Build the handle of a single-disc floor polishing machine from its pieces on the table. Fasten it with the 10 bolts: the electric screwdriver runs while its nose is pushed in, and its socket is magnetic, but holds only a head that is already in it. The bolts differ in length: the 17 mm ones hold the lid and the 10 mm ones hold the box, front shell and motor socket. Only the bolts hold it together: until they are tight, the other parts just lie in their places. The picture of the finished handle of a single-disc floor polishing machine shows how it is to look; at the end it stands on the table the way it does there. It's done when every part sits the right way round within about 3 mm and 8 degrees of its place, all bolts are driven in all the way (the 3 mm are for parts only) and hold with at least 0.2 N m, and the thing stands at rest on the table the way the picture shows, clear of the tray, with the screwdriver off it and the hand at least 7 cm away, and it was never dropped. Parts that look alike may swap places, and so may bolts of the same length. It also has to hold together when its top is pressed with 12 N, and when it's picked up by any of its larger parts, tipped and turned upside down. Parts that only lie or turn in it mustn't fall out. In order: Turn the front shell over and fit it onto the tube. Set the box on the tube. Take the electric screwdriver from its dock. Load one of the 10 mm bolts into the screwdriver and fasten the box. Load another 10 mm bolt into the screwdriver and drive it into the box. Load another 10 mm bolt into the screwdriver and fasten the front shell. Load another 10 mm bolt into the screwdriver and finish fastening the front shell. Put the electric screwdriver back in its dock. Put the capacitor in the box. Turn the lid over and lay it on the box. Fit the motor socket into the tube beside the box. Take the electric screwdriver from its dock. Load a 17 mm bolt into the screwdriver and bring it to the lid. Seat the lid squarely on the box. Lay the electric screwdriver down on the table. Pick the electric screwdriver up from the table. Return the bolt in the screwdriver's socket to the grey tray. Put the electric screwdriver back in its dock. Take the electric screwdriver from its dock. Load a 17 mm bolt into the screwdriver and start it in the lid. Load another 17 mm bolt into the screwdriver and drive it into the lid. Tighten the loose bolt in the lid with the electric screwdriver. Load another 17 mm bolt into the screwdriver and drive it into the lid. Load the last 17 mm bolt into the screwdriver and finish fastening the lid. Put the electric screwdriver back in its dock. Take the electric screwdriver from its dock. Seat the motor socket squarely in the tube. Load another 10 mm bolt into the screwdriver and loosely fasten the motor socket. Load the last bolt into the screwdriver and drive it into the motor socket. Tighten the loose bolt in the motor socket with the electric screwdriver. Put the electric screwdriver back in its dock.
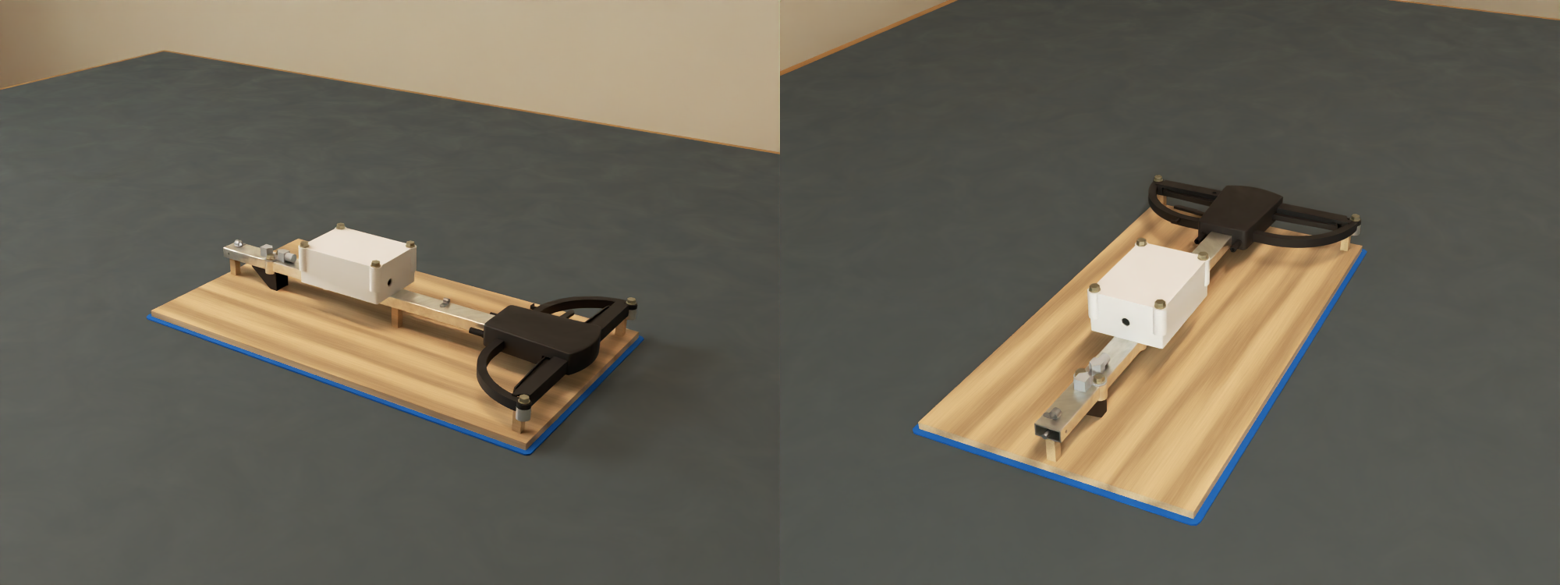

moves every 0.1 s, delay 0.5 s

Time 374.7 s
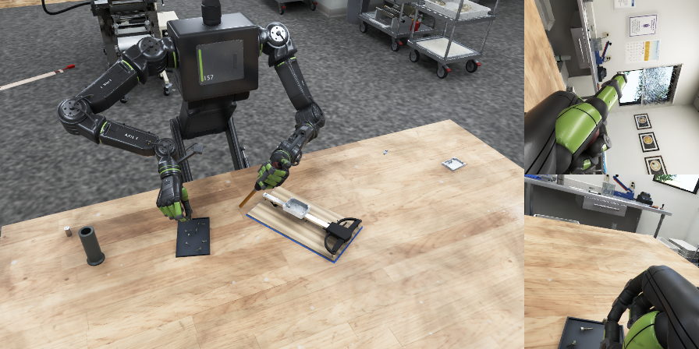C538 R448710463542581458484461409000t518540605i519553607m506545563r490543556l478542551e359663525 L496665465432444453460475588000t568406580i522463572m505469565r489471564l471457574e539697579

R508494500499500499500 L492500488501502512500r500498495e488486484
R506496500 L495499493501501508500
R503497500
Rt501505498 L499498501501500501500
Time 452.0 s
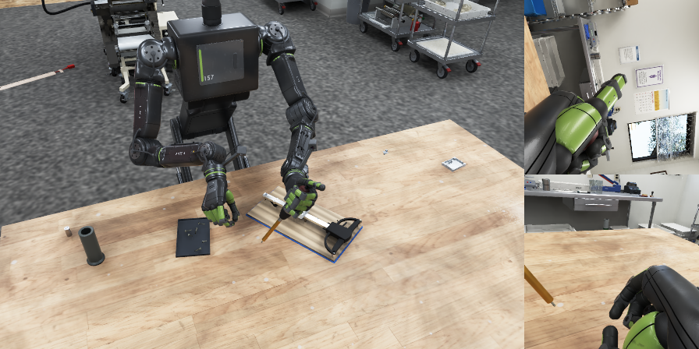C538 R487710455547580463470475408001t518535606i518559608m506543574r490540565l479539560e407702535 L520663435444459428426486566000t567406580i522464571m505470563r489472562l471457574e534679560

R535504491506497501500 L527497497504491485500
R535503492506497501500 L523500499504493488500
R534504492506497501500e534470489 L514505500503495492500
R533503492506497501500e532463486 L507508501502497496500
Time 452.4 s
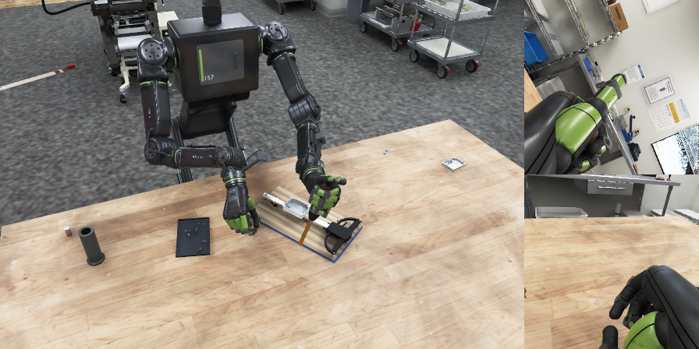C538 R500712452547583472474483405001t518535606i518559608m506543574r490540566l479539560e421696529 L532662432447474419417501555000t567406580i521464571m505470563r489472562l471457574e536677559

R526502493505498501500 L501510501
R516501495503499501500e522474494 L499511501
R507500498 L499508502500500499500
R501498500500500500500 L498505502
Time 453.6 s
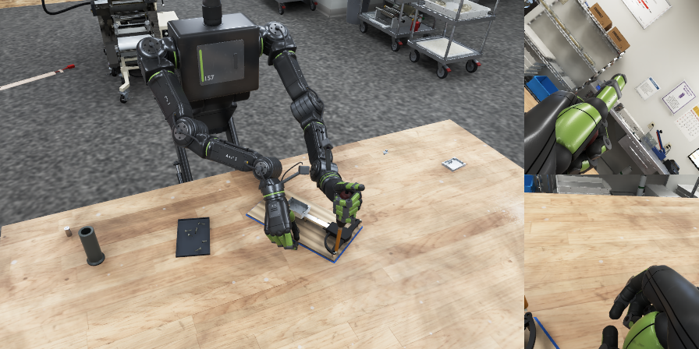C538 R524716446546588488481496402001t518535606i518559608m506543574r490540566l479539560e445675522 L543670430453489413412515546000t567406580i521465571m505470563r489472562l471457574e537672557

hold
hold
hold
hold
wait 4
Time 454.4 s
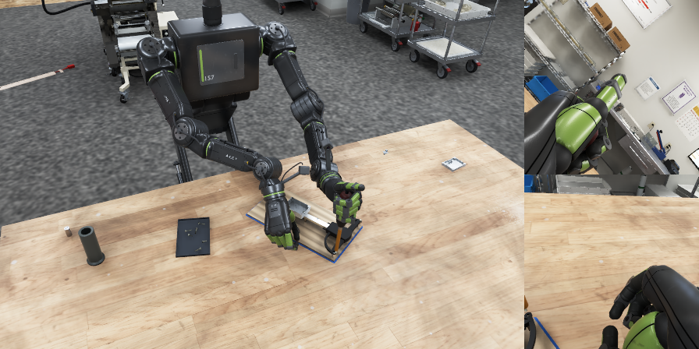C538 R524716446546588488481496402001t518535606i518559608m506543574r490540566l479539560e445675522 L543670430453489413412515546000t567406580i521465571m505470563r489472562l471457574e537672557

hold
hold
hold
hold
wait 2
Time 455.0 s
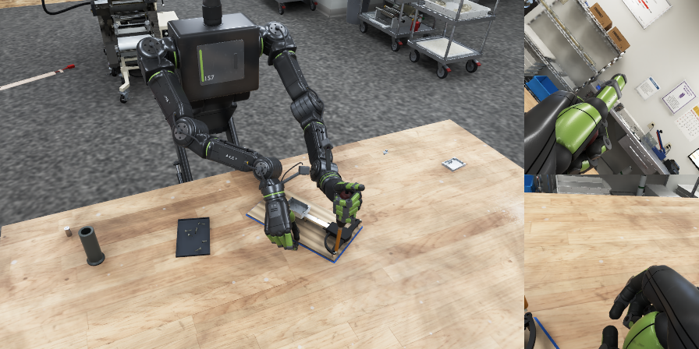C538 R524716446546588488481496402001t518535606i518559608m506543574r490540566l479539560e445675522 L543670430453489413412515546000t567406580i521465571m505470563r489472562l471457574e537672557

hold
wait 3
L498498503
L498499503
L498499503
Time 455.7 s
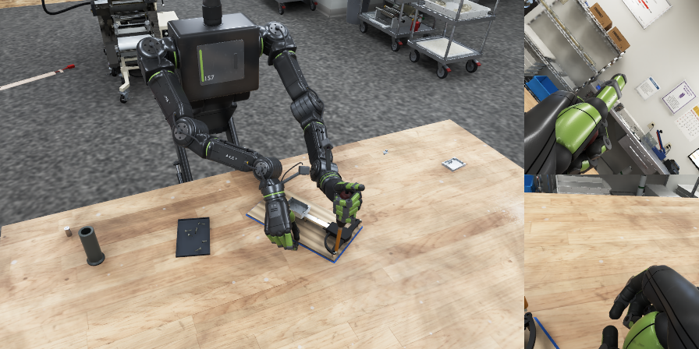C538 R524716446546588488481496402001t518535606i518559608m506543574r490540566l479539560e445675522 L543670430453489413412515546000t567406580i521465571m505470563r489472562l471457574e537672557

L497499503
L497500504
hold
hold
hold
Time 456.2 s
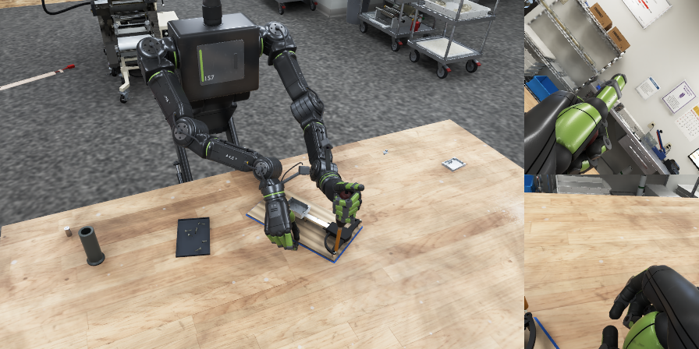C538 R524716446546588488481496402001t518535606i518559608m506543574r490540566l479539560e445675522 L543670430453489413412515546000t567406580i521465571m505470563r489472562l471457574e537673557

hold
hold
hold
hold
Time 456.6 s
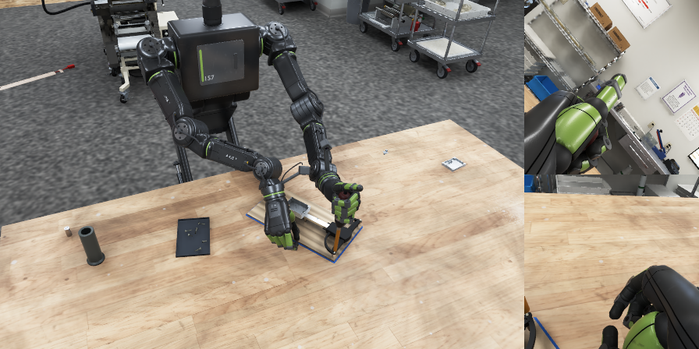C538 R524716446546588488481496402001t518535606i518559608m506543574r490540566l479539560e445675522 L543671431453489413412515546000t567406580i521465571m505470563r489472562l471457574e537674558

hold
hold
hold
hold
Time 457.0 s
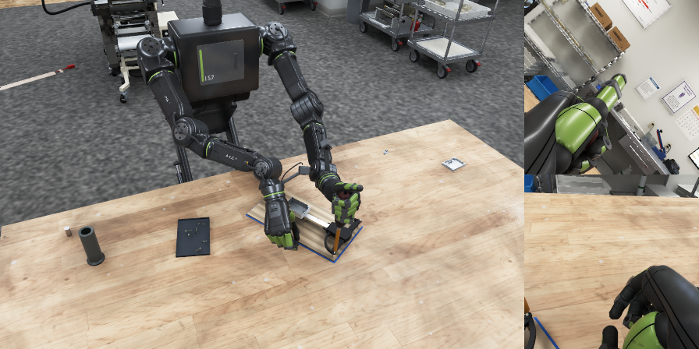C538 R524716446546588488481496402001t518535606i518559608m506543574r490540566l479539560e445675522 L543671431453489413412515546000t567406580i521465571m505470563r489472562l471457574e537674558

hold
L498498503
L498499503
L499500503
L499500502
L499500502
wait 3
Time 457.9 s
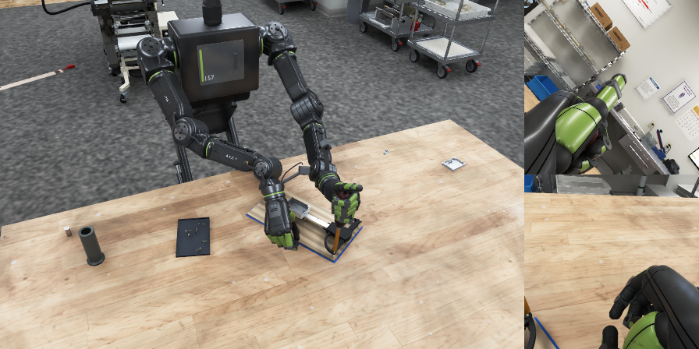C538 R524716446546588488481496402001t518535606i518559608m506543574r490540566l479539560e445675522 L542672431453489413412515546000t567406580i521465571m505470563r489472562l471457574e537675558

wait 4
L499501502
L499507502
L499511502
L499513502
hold
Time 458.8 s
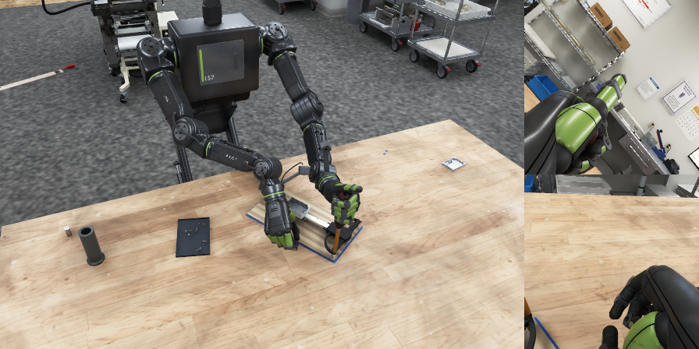C538 R524716446546588488481496402001t518535606i518559608m506543574r490540566l479539560e445675522 L543672431453489413412515546000t567406580i521465571m505470563r489472562l471457574e537674558

L500508502
hold
hold
hold
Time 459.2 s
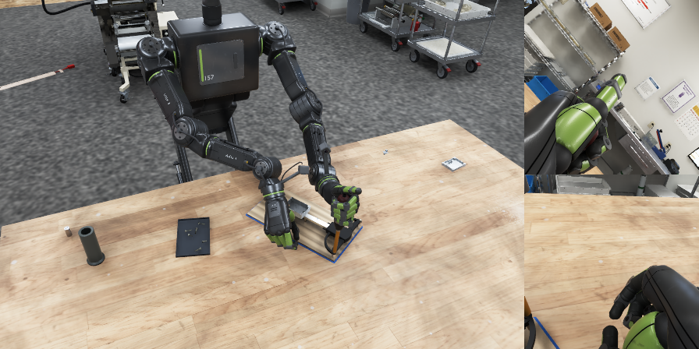C538 R524715446546588488481496402001t518535606i518559608m506543574r490540566l479539560e445675522 L542674431452489413413516546000t567406580i521465571m505470563r489472562l471457574e536672557

hold
hold
R499499500
R495496501 L501506505
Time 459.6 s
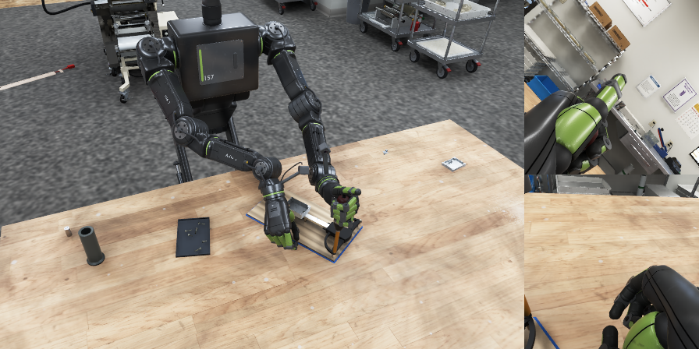C538 R524716446546588488481496402001t518535606i518559608m506543574r490540566l479539560e445675522 L542674430452490413413515546000t567406580i521465571m505470563r489472562l471457574e535672556

R490492502500500501500e487501494
R479488504500499503500 L500506504
R468483506501498505500e467506488
R458482510502498507500
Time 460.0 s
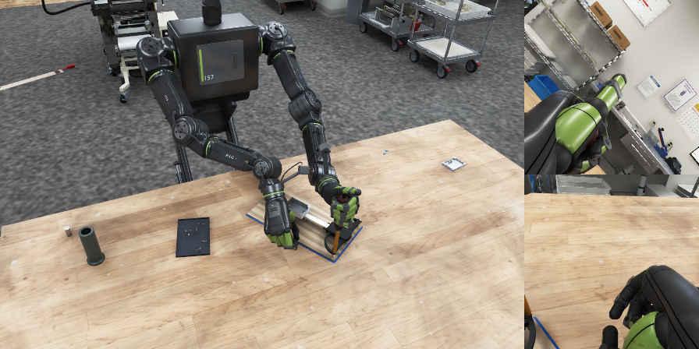C538 R524715446546588488481496402001t518535606i518559608m506543574r490540566l479539560e445675522 L542674430452490413413515546000t567406580i521465571m505470563r489472562l471457574e535672556

R453480511502498509500
R451480511502498510500
R452479511502497509500e462497491
R453479511502497509500
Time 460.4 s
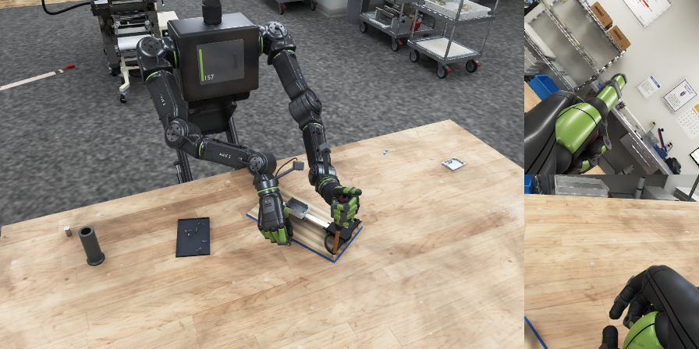C538 R516711447543590488482496402001t518535606i518559608m506543574r490540566l479539560e435678519 L542674431452490413413515546000t567406580i521465571m505470563r489472562l471457574e535672556

R453479511502498510500
R453479512503498510500
R453478512503497509500 L501505504
R453478511503497509500
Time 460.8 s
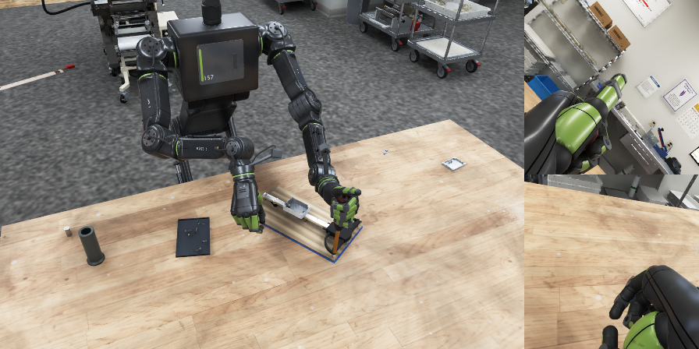C538 R495703452531595491486496401001t518535606i518559608m506543574r490540566l479539560e418679515 L542674431452490413413515546000t567406580i521465571m505470563r489472562l471457574e535672556

R452479511503498509500e467487497
R453479511503498509500
R456480511502497509500 L501506504
R464486509502498508500
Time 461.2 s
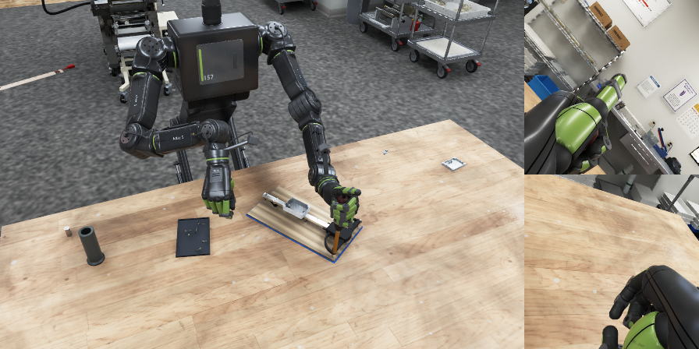C538 R472693457517598495490497401001t518535606i518559608m506543574r490540566l479539560e403677513 L542674431452490413413515546000t567406580i521465571m505470563r489472562l471457574e535672556

R473494507502499506500
R484500504
R493503502501499502500 L501505503
R499503501
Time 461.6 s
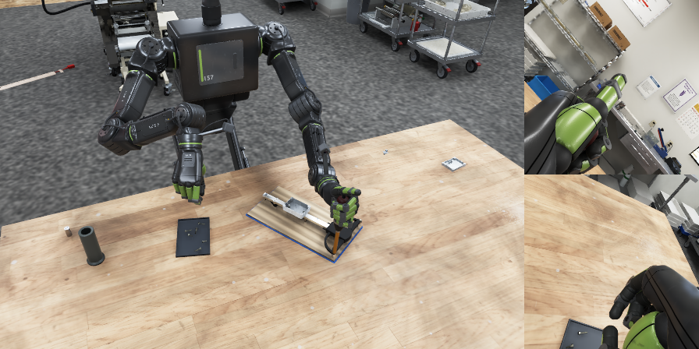C538 R452685462505600498494498400001t518535606i518559608m506543574r490540566l479539560e389672513 L542674431452490413413516546000t567406580i521465571m505470563r489472562l471457574e536672557

L501505503
hold
hold
hold
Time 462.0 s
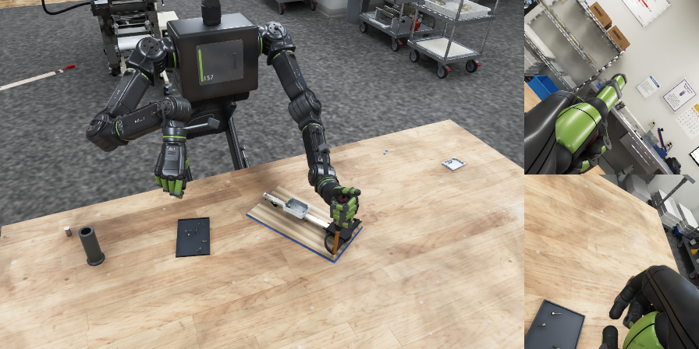C538 R446686463501600500495500400001t518535606i518559608m506543574r490540566l479539560e383671514 L542674431452490413413516546000t567406580i521465571m505470563r489472562l471457574e536672557

hold
hold
hold
L500506504
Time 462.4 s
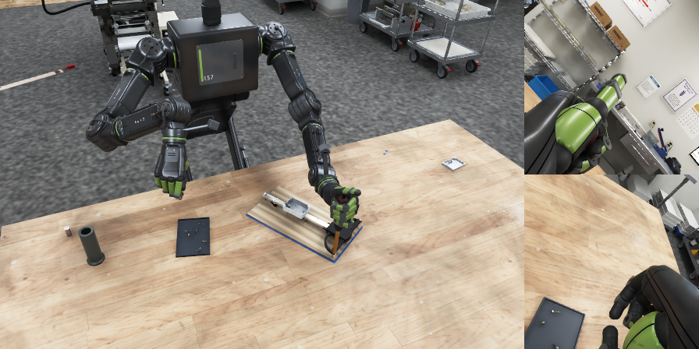C538 R446686463500600500495500400001t518535606i518559608m506543574r490540566l479539560e383671515 L542675431452490413413516546000t567406580i521465571m505470563r489472562l471457574e535672557

L501505504
hold
hold
hold
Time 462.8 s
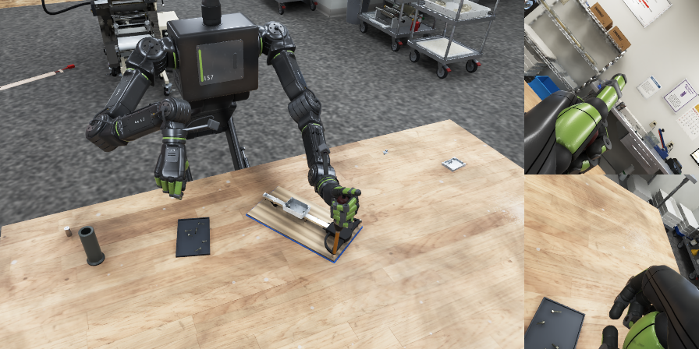C538 R446686463500600500495500400001t518535606i518559608m506543574r490540566l479539560e383671515 L542675431453490412412515546000t568406580i521465571m505470563r489472562l471457574e535672556

hold
L501506503
L501500503
L500486504
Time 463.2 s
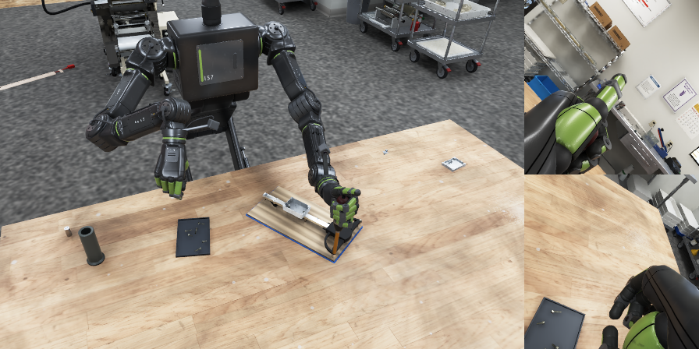C538 R446686463500600500495500400001t518535606i518559608m506543574r490540566l479539560e383671515 L542675431452490413413516546000t568406580i521465571m505470563r489472562l471457574e535672557

L501481504
R500498502 L500482504
L500492504
hold
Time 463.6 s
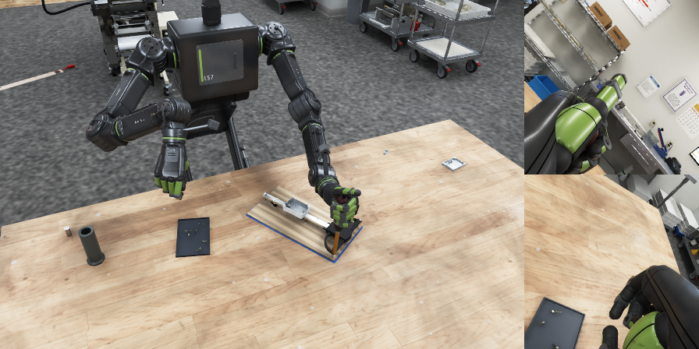C538 R446686463500600500495500400001t518535606i518559608m506543574r490540566l479539560e383671515 L542674431452490413413515546000t568406580i521465571m505470563r489472562l471457574e536672557

hold
hold
L500498502
hold
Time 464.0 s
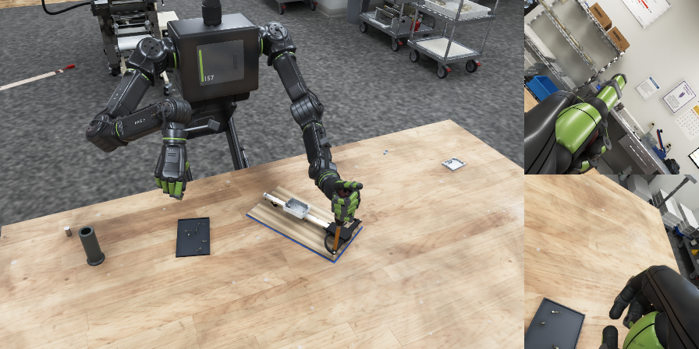C538 R446686463500600500495500400001t518535606i518559608m506543574r490540566l479539560e383671515 L542669431453489413412515546000t567406580i521465571m505470563r489472562l471457574e537675559

hold
hold
hold
hold
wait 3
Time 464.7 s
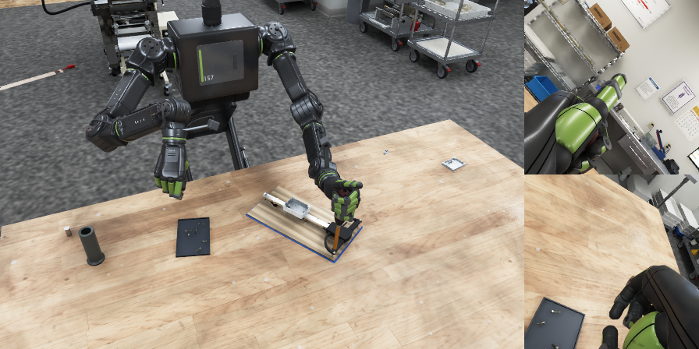C538 R446686463500600500495500400001t518535606i518559608m506543574r490540566l479539560e383671515 L542669431453489413412515546000t567406580i521465571m505470563r489472562l471457574e537675559

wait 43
B500500498
B501498491
B502495479
B502492467
B503490455
B504487445
B504485436
B504484430
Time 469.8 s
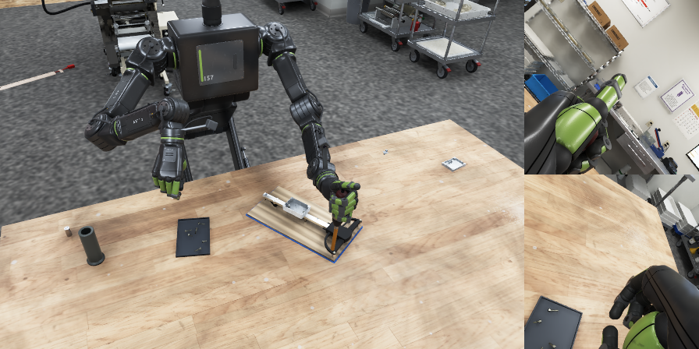C538 R441686463500600500492500400001t518535606i518559608m506543574r490540566l479539560e380671516 L537669428450489414414515548000t567406580i521465571m505470563r489472562l471457574e535675556

B504483425
B505483423
B505482422
B504482423
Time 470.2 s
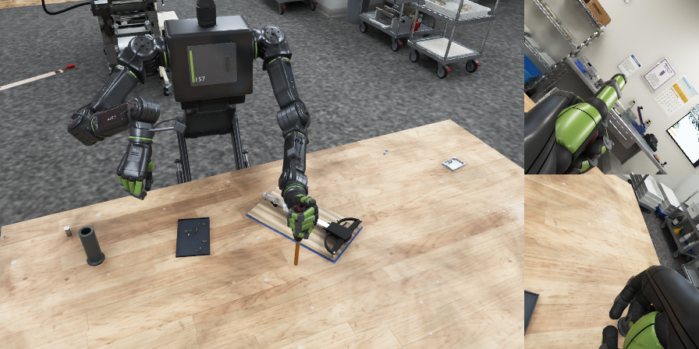C538 R413686463500600500477500403001t518535606i518559608m506543574r490540566l479539560e361671526 L502670415437489423422515561000t567406580i521465571m505470563r489472562l471457574e520675541

B504483427
B504485432
B504487440
B503489449
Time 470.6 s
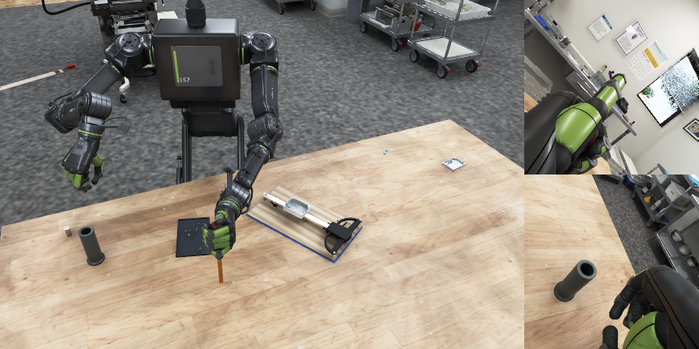C538 R374686472500600500455500410001t518535606i518559608m506543574r490540566l479539560e337671545 L450669405421489439438515577000t567406580i521465571m505470563r489472562l471457574e496675524

B503491460
B502494472
B501496485
hold
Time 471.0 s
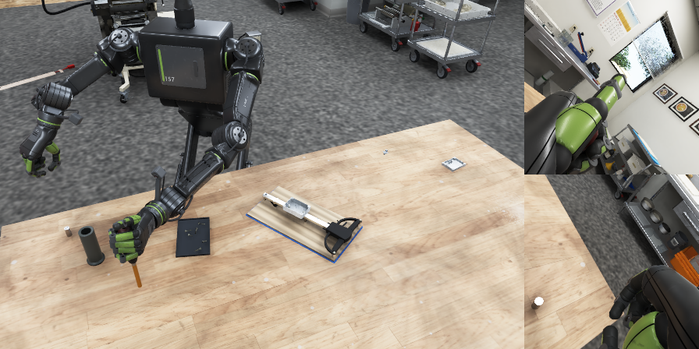C538 R339686490500600500437500423001t518535606i518559608m506543574r490540566l479539560e321671567 L397669407410489458457515589000t567406580i521465571m505470563r489472562l471457574e471675513

hold
hold
hold
hold
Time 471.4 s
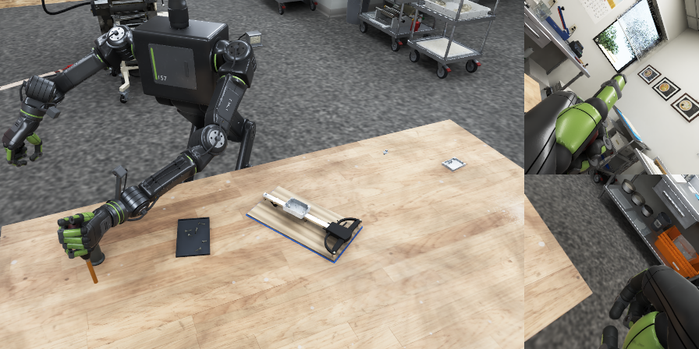C538 R328686497500600500431500427001t518535606i518559608m506543574r490540566l479539560e315671577 L380669410407489465463515592000t567406580i521465571m505470563r489472562l471457574e460675510

hold
hold
hold
hold
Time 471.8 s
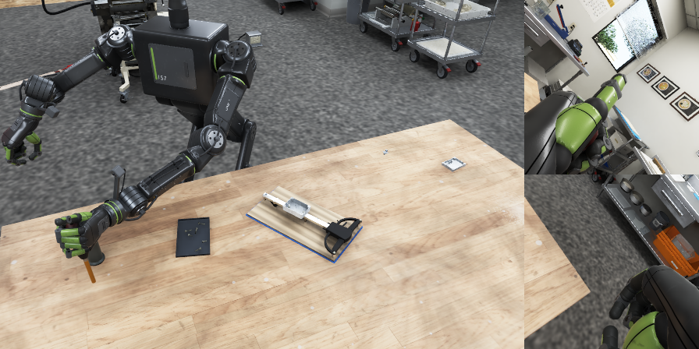C538 R329686497500600500431500427001t518535606i518559608m506543574r490540566l479539560e315671577 L381669410407489465463515592000t567406580i521465571m505470563r489472562l471457574e460675510

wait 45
L502496502
L502492502
L501488504
L498481509500502500500
L495476515500504500500
L493473524500507500500
